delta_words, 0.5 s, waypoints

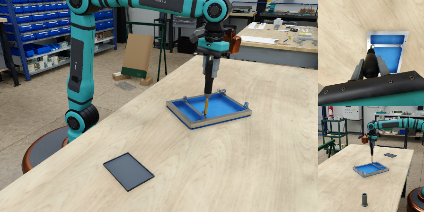R 194 296 885, -2 100 -1, -59 0 81, 35. Base. Camera 518, 0 44 90, 100 0 0

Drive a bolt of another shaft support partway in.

R down 6 away 1 tipaway 0 close 35 B500500500
